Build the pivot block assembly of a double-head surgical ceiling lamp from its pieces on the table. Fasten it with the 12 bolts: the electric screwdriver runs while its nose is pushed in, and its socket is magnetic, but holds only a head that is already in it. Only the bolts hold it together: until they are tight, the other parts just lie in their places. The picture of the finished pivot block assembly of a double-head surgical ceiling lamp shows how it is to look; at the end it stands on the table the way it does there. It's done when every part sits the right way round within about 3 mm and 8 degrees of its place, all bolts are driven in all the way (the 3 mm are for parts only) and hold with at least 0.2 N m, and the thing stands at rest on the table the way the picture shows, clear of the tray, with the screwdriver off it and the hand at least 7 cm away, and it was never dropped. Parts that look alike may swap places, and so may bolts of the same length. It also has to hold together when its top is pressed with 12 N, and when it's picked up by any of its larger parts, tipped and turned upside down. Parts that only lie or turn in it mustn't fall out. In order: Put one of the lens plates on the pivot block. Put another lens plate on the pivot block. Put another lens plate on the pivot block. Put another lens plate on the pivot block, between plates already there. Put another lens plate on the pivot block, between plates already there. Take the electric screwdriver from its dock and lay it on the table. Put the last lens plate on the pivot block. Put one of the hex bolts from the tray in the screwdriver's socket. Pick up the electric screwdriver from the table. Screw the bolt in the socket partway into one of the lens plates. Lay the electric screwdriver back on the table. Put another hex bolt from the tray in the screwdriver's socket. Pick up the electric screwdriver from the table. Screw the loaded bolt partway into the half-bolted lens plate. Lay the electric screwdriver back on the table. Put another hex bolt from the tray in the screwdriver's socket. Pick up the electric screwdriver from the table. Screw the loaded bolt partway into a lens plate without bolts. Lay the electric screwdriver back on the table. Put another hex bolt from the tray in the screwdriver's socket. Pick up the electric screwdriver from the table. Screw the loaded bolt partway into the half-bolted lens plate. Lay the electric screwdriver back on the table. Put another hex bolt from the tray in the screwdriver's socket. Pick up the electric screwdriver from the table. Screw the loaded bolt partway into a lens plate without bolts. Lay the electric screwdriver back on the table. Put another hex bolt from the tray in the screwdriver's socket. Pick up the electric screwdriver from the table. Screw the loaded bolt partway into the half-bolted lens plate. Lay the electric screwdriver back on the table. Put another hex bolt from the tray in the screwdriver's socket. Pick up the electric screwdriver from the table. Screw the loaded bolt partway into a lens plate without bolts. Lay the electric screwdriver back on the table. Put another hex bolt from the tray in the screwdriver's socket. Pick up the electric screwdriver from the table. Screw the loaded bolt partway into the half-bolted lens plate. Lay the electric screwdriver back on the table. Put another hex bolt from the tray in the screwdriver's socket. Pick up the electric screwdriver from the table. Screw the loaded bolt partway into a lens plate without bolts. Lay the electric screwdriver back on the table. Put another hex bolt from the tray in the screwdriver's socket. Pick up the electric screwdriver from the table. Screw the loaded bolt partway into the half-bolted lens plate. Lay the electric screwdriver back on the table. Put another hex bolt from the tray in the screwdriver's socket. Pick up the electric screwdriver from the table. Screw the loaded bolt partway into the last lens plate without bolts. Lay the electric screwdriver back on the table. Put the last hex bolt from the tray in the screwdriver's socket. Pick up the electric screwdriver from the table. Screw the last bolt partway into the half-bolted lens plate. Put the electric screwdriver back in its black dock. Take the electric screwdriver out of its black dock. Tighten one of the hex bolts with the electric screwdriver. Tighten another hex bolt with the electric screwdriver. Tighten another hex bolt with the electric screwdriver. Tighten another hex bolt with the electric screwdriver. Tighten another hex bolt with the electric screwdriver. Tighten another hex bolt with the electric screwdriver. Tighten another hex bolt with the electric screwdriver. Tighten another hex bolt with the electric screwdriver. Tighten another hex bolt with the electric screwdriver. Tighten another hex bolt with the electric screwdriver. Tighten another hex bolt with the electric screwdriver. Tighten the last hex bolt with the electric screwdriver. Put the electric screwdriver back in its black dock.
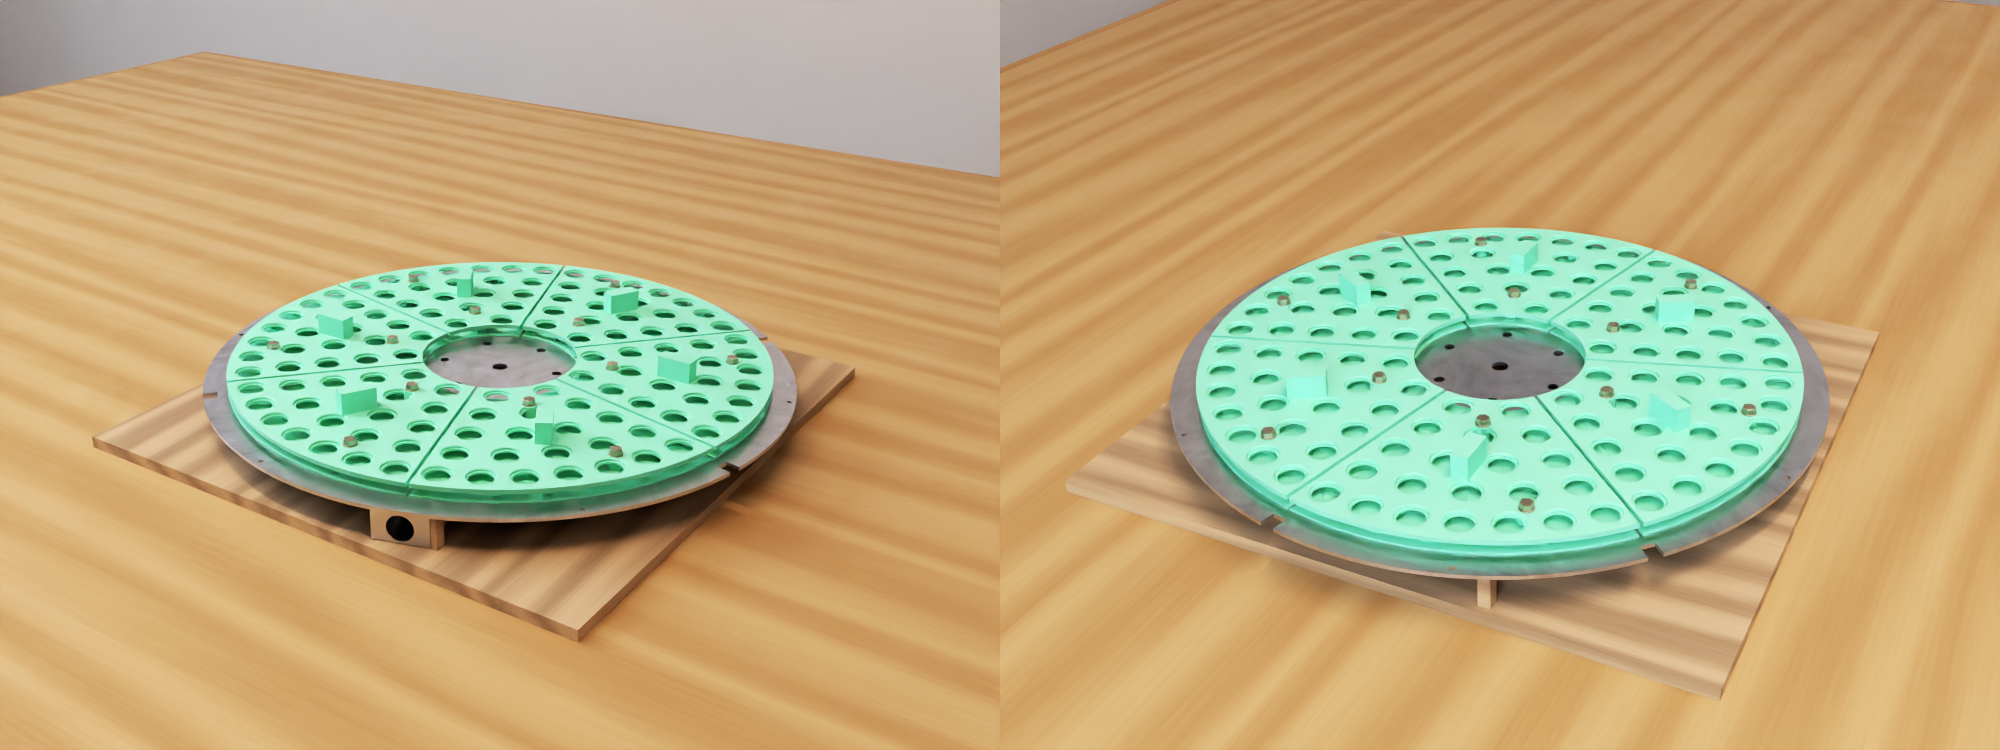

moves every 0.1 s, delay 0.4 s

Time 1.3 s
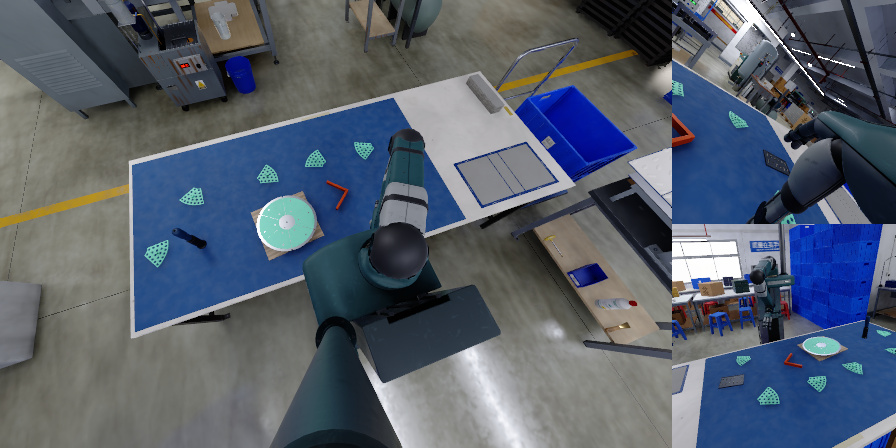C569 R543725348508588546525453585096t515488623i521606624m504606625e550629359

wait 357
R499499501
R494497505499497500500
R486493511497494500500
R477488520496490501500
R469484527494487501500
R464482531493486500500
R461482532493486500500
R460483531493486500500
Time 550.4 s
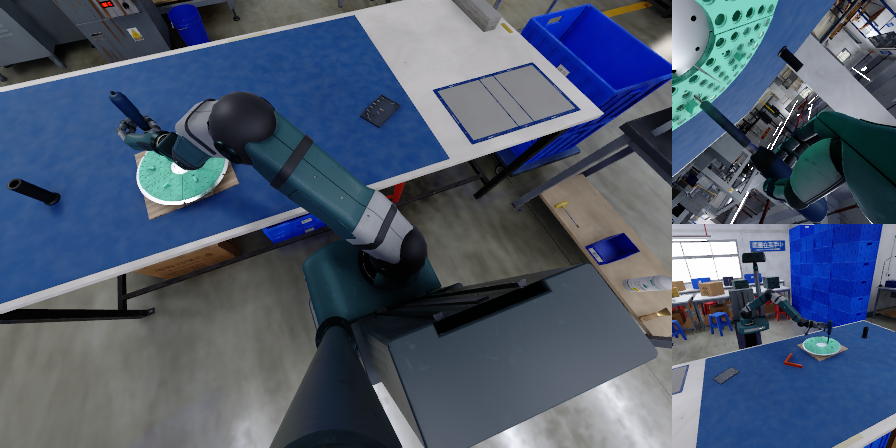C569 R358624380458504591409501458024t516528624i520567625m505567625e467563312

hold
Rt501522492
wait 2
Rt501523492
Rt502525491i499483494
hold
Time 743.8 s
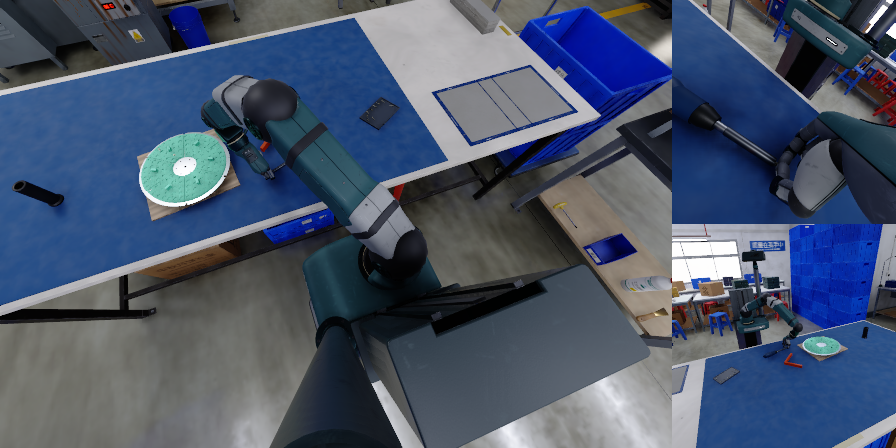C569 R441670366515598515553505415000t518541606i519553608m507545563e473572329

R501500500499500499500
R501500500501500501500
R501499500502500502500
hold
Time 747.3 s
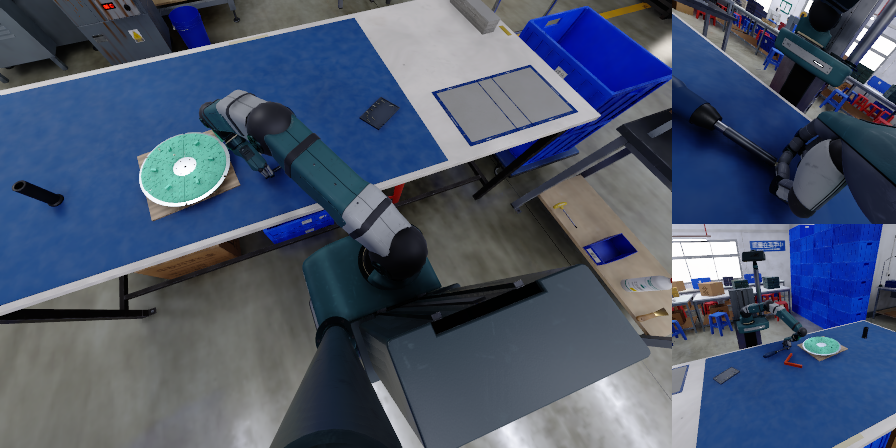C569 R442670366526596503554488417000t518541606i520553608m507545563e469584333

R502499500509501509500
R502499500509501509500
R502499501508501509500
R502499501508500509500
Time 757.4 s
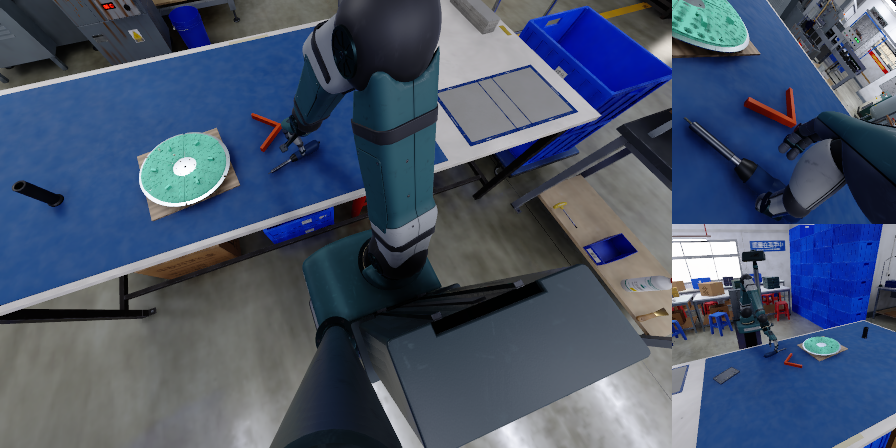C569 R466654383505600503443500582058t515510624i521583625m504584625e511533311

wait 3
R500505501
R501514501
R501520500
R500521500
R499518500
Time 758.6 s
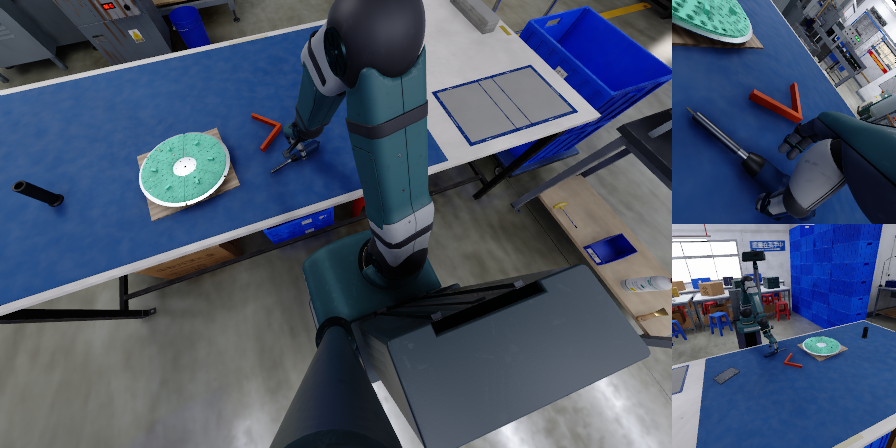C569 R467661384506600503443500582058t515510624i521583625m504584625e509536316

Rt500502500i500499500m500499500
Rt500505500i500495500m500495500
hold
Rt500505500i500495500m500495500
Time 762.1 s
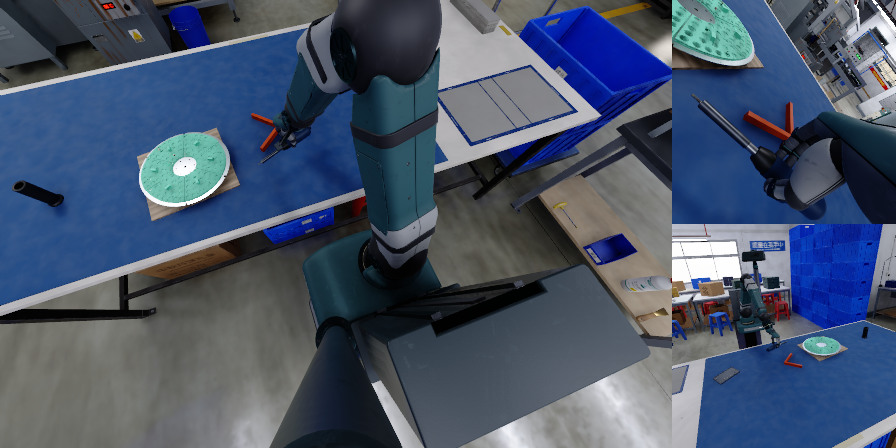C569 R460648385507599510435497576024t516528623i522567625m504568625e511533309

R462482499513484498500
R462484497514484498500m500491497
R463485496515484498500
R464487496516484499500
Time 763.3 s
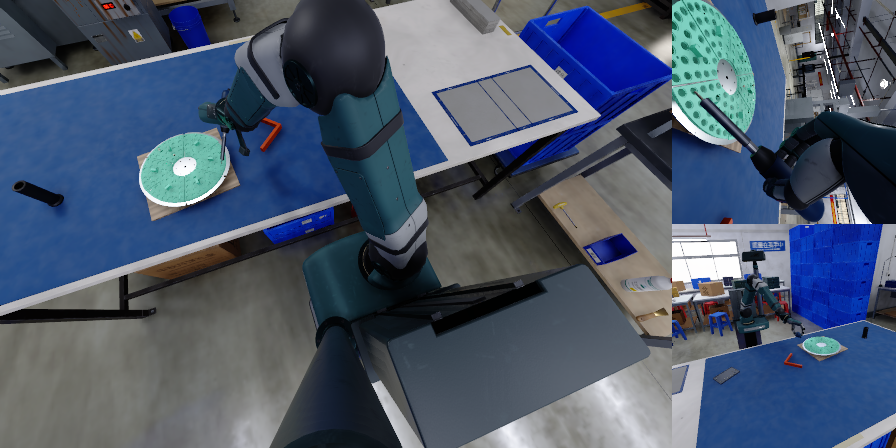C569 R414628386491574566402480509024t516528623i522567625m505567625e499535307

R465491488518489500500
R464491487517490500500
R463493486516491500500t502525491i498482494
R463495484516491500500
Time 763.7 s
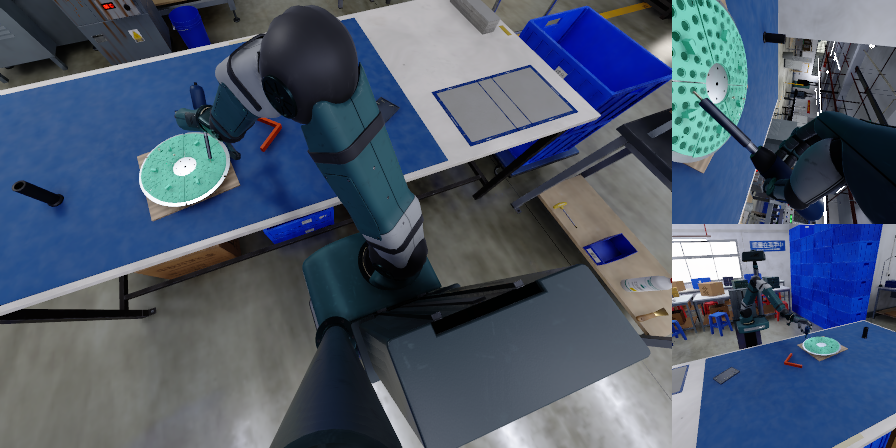C569 R399624384479555581402483487024t516528624i522567625m505567625e493538307

R463496483516492501500
R462496482514492501500
R461496481513493501500t501526491
R462496480513493502500
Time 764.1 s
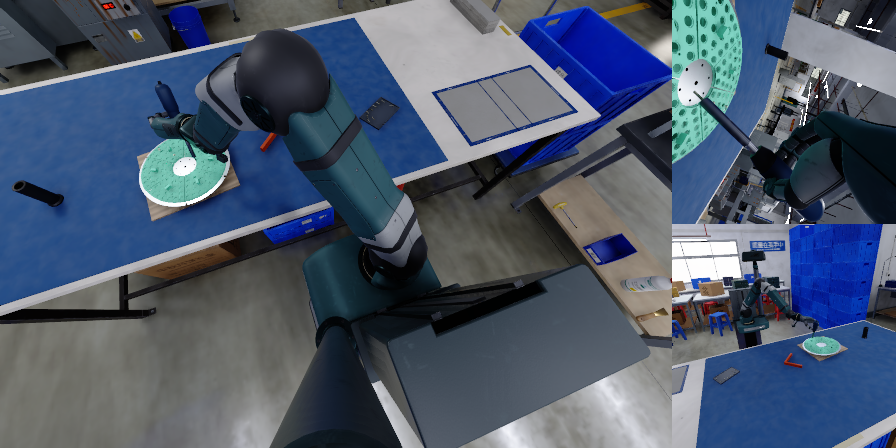C569 R384620379468535588405489470024t516528624i521567625m505567625e486543307

R464497480512494502500i500482494
R470501483510495501500
R476506487508496501500
R483512491505497501500t501525491
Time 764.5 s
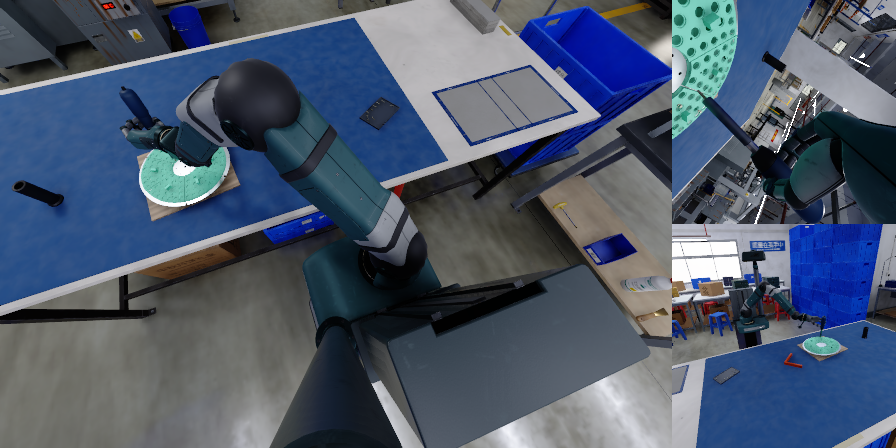C569 R367618372458516589409495458024t516528624i520567625m505567625e477550307

R490517494503498501500
R496517497
R499514499
R501507500500500500500
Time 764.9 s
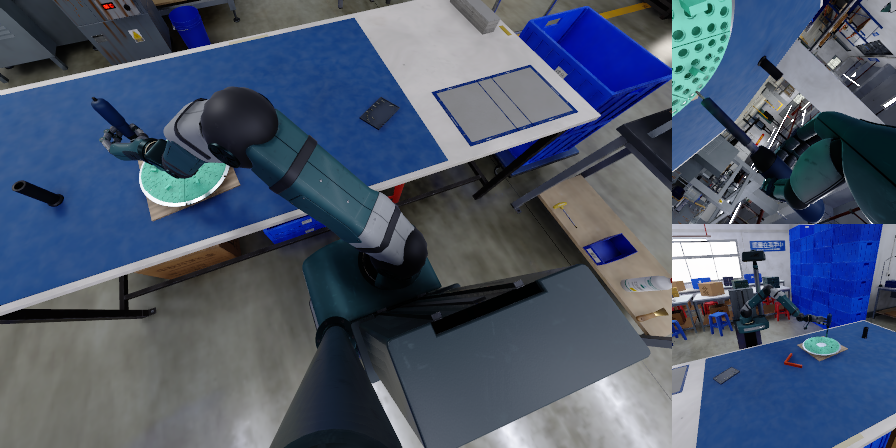C569 R355619367452503588412500452024t516528624i521567625m505567625e469557306

R501502500
Rt500525491
hold
hold
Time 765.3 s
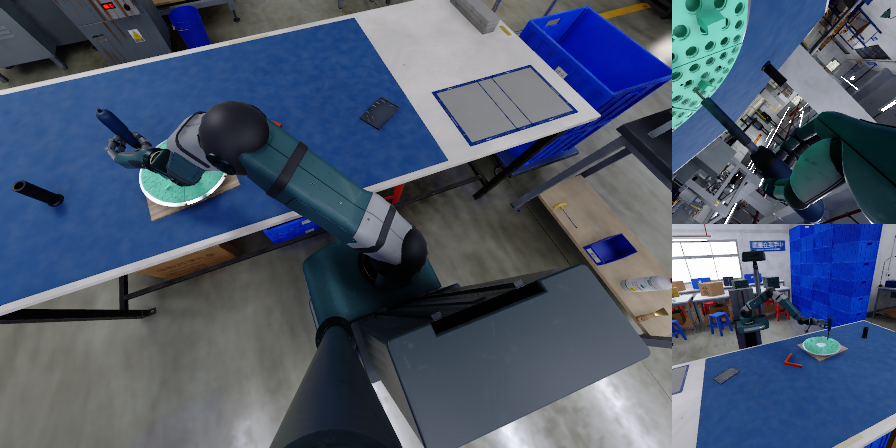C569 R353626366451502587413500451024t516528624i521567625m505567625e465562307

hold
Rt501525491
Rm500491496
hold
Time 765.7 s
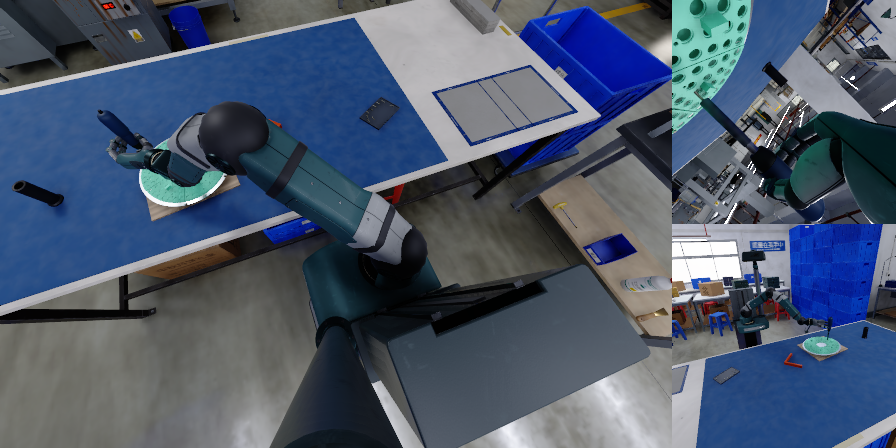C569 R353626366451502587413500451024t516528624i521567625m505567625e465563307

hold
hold
hold
hold
hold
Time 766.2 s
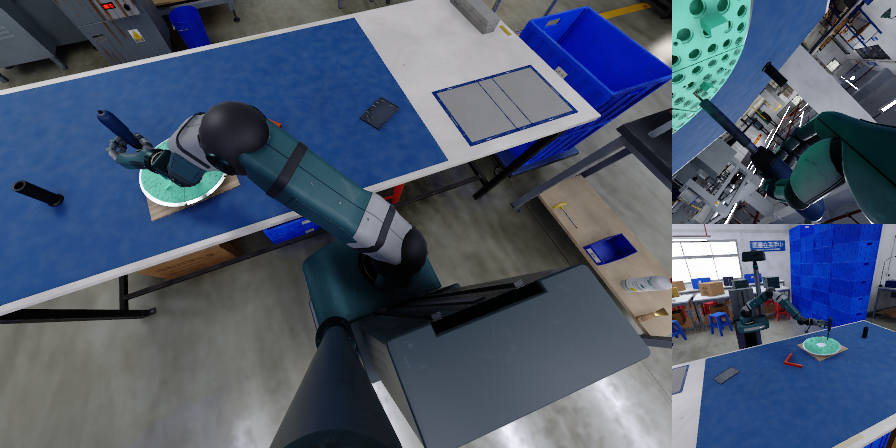C569 R353626366451502587413500451024t516528624i521567625m505567624e465563307

hold
hold
hold
hold
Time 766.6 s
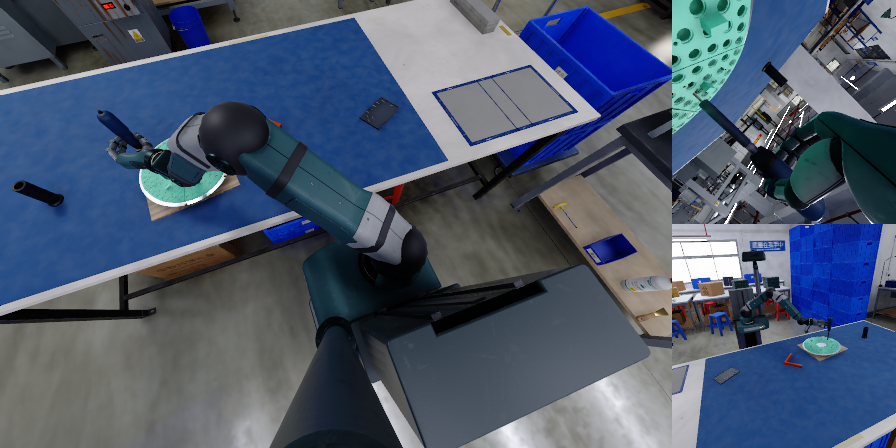C569 R353626366451502587413500451024t516528624i521567625m505567624e465563307

hold
hold
hold
hold
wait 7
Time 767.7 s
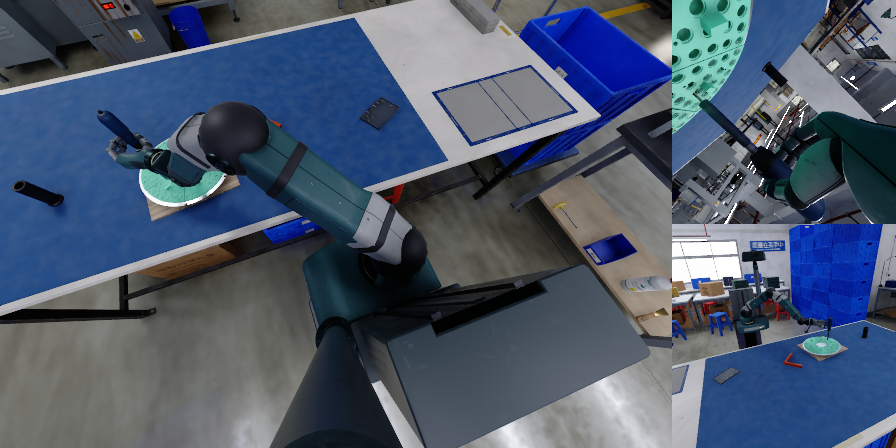C569 R353626366451502587413500451024t516528624i521567625m505567624e465563307

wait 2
R500500499501500500500
R500501499502500501500
R501502498502500501500
R501502498502500501500
R501502498503500501500
R500502498503500502500
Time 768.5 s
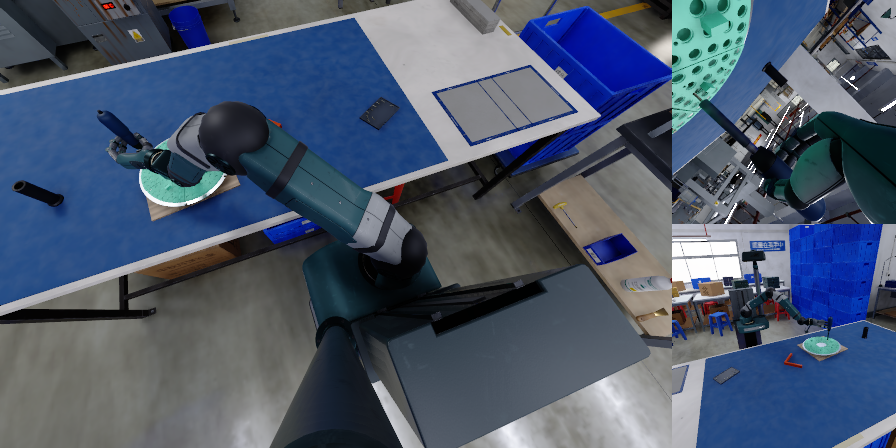C569 R353626366451501587413501451024t516528624i521567625m505567624e465563307

R500504498502500501500
R500504498
R501504499501500500500
hold
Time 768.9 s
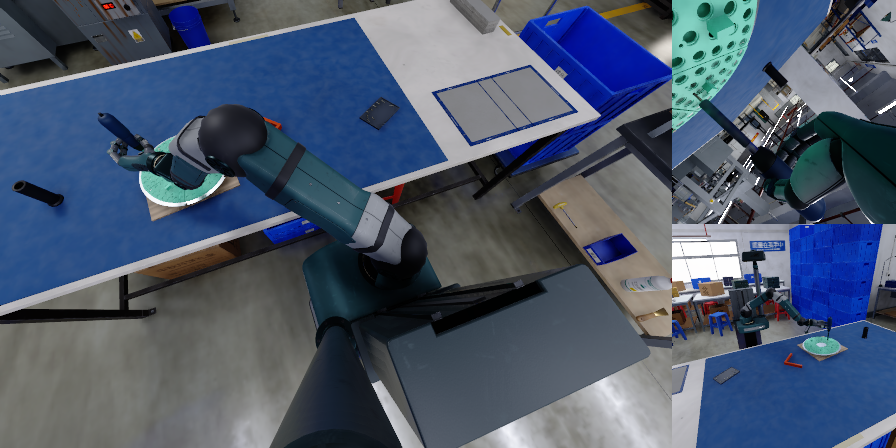C569 R353627365451497587413501451024t516528624i521567625m505567624e464564307

hold
hold
R500499500
hold
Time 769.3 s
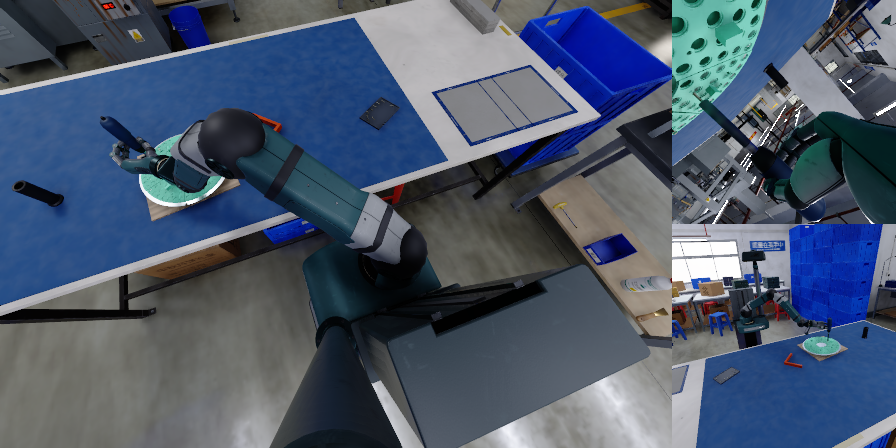C569 R353629364451495587413501451024t516528624i521567625m505567624e463566307

hold
hold
hold
hold
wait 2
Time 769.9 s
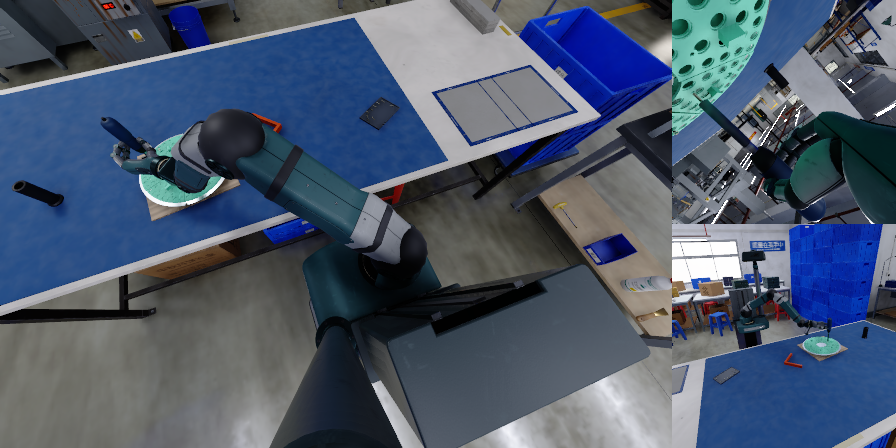C569 R353629365451495587413502451024t516528624i521567625m505567624e463566307

hold
hold
hold
hold
hold
hold
R500499500
hold
hold
R500499500
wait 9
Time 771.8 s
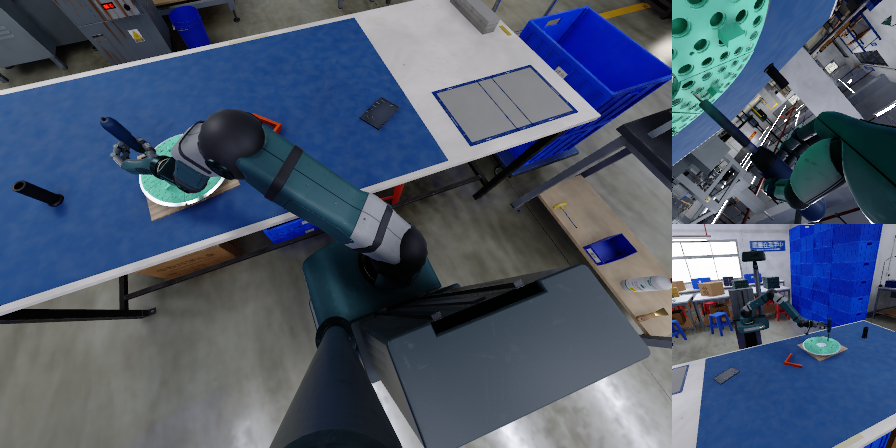C569 R353629365451495587413502451024t516528624i521567625m505567624e463566307

hold
R500500500
R500502500
R500503499
hold
R501500500
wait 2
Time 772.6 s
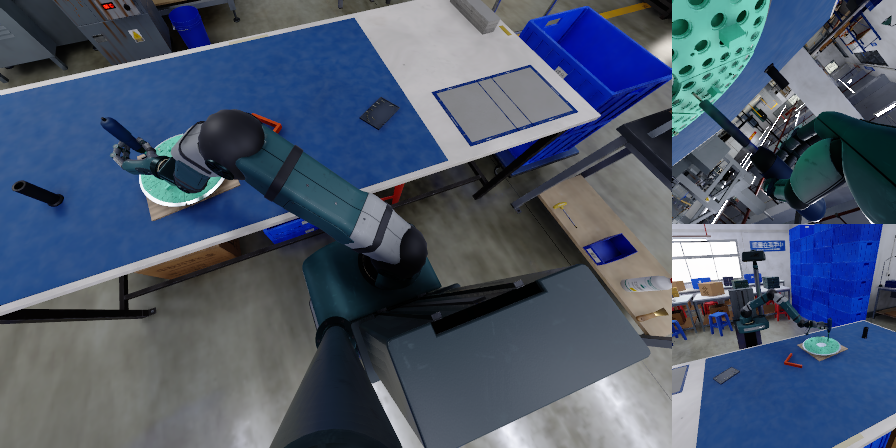C569 R353630365451495587413502451024t516528624i521567625m505567624e463566308

hold
hold
hold
hold
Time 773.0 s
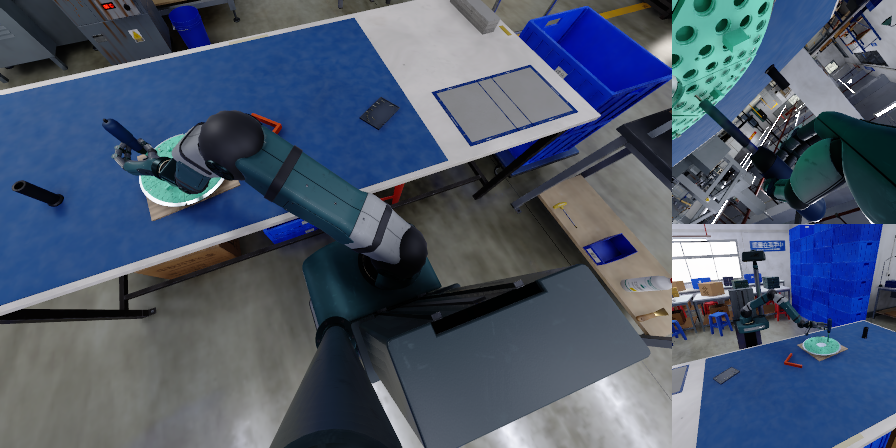C569 R353630365451495587413502451024t516528624i521567625m505567624e463567308

hold
Ri500483495
hold
hold
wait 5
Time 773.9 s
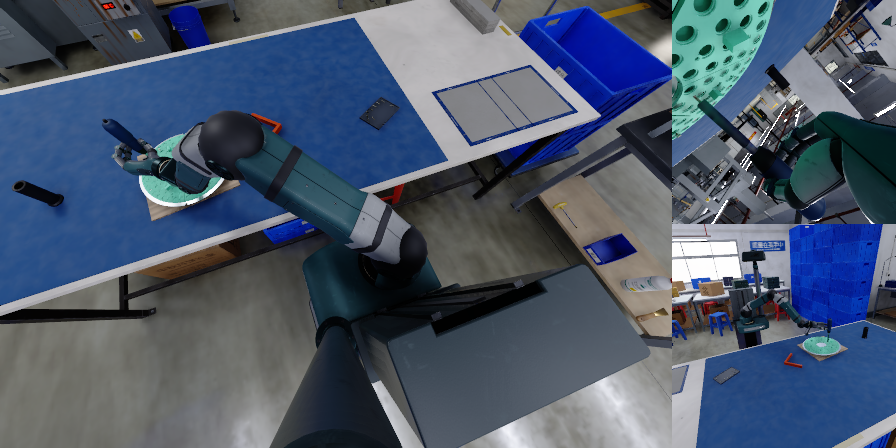C569 R353630365451495587413502451024t516528624i522567625m505567624e463567308

Rt502525491
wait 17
R500499500
hold
R499499500
hold
hold
hold
hold
hold
hold
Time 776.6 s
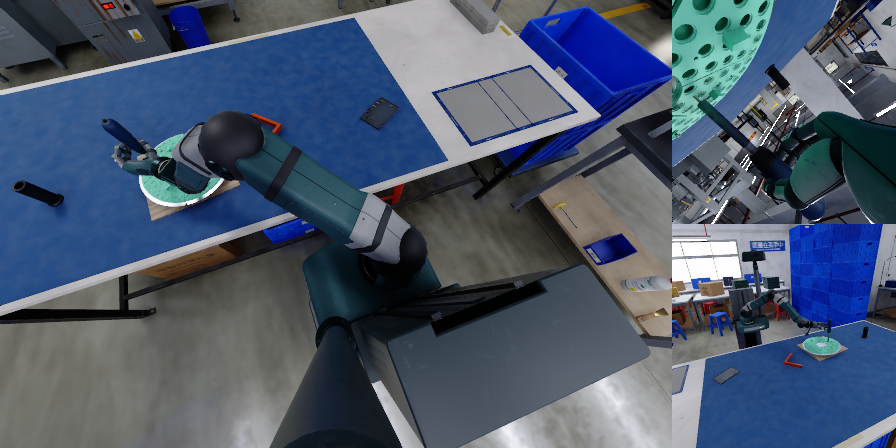C569 R353630365451495587413502451024t516528624i522567625m505567624e462567308

hold
hold
hold
Rt502525491
hold
R501500500i498483494
R501502500
R500504500
R500503500
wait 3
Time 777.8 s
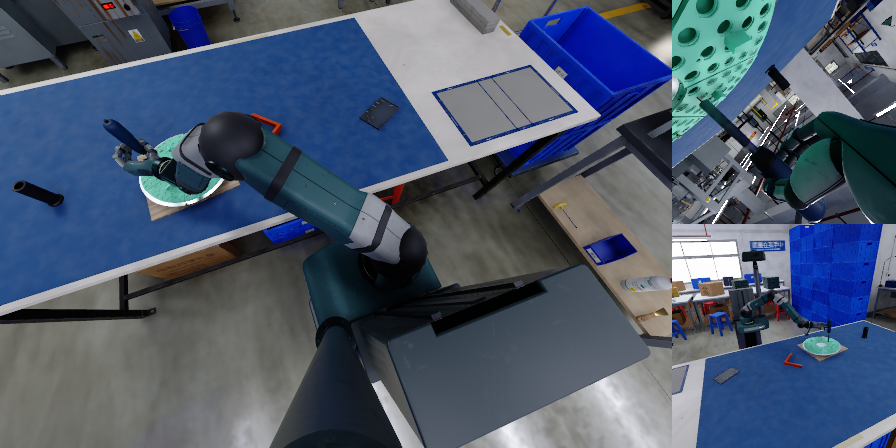C569 R353631365451495587413502451024t516528624i521567625m505567624e462567308

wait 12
R500498500
R500497500
R500497500
hold
hold
hold
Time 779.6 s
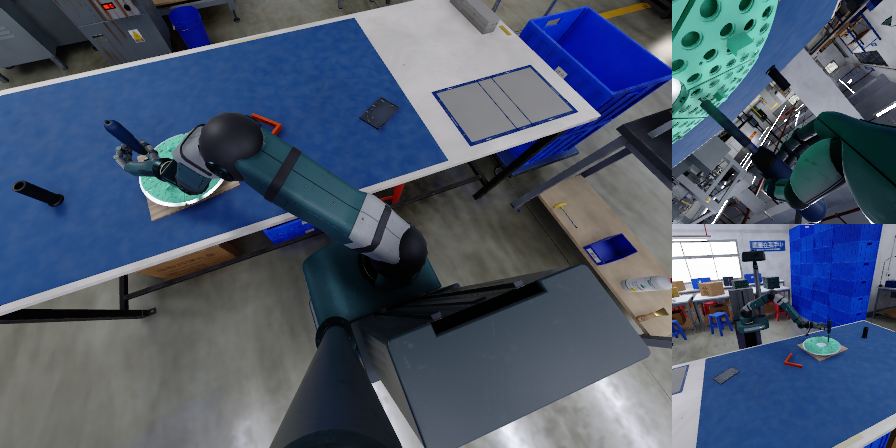C569 R353631365451495587413502451024t516528624i520567625m504567624e462568308

hold
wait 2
Rt501526491
hold
hold
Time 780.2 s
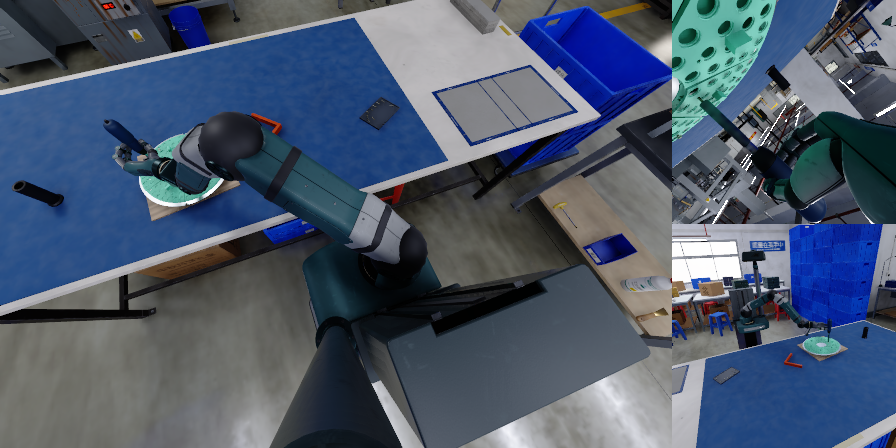C569 R353631365451495587413502451024t516528624i520567625m505567624e462567308

hold
hold
hold
hold
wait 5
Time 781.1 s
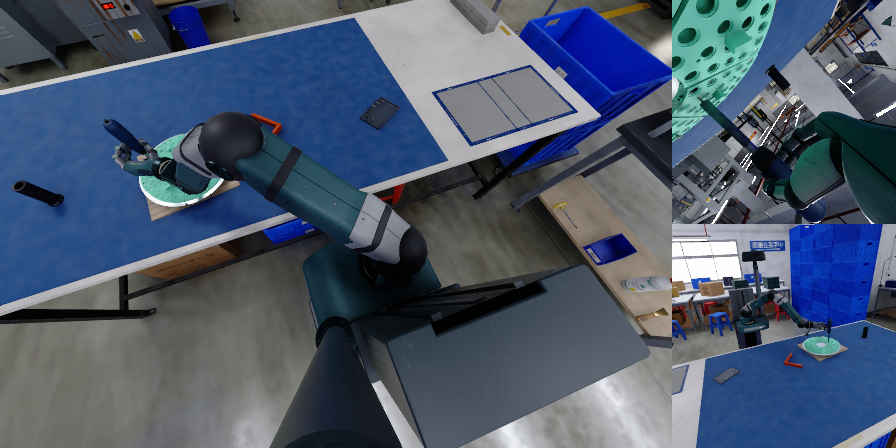C569 R353631365451495587413502451024t516528624i520567625m505567624e462567308

hold
hold
hold
hold
hold
Rt500526491
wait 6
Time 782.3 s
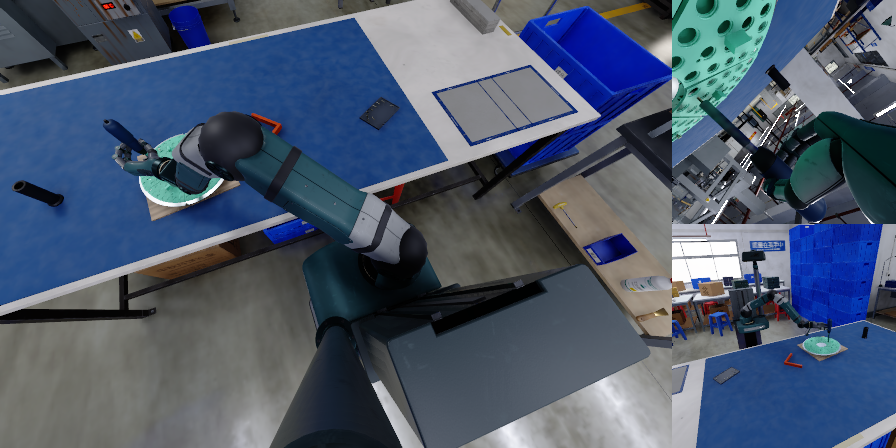C569 R353631365451495587413502451024t515528624i520567625m505567624e462567308

hold
hold
hold
hold
Rt502526491
hold
Ri500483495
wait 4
Rt501525491
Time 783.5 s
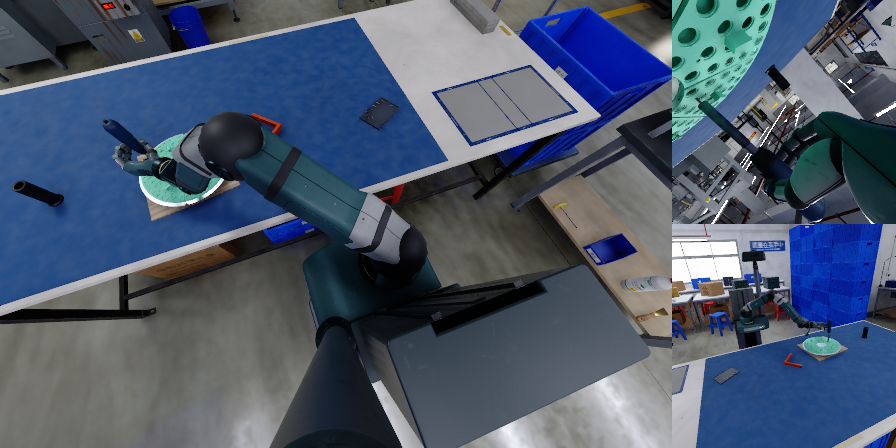C569 R353631365451495587413502451024t515528624i520566625m505567624e462567308

Ri500484495
hold
hold
hold
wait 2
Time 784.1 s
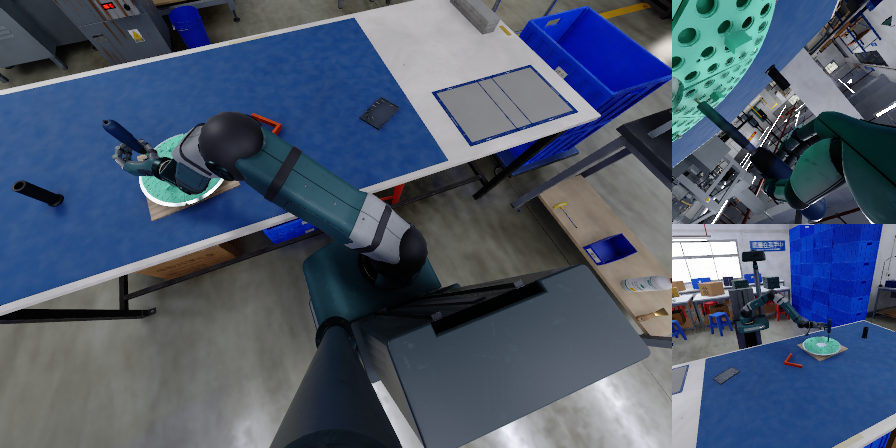C569 R353631365451495587413502451024t515528624i522566625m505567624e462567308

hold
Rt502525491
Rm500492497
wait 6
Ri498484495
R500498499
R501498498
hold
hold
hold
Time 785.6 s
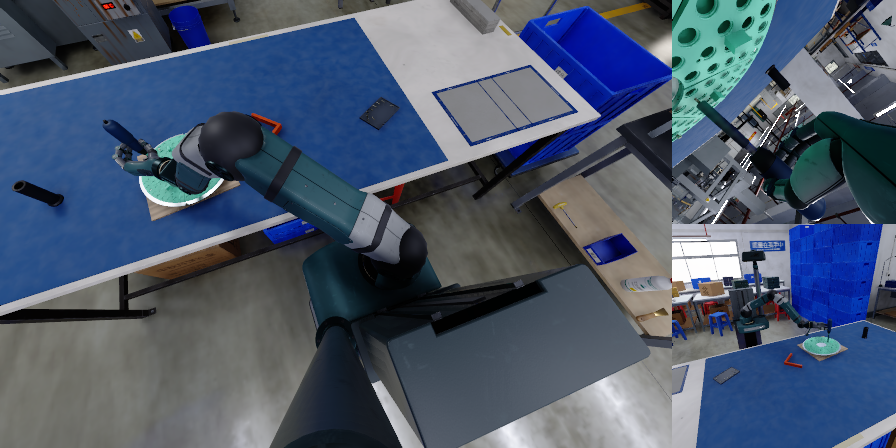C569 R353631365451495587413502451024t516528624i522566625m505567624e462567308

hold
hold
hold
hold
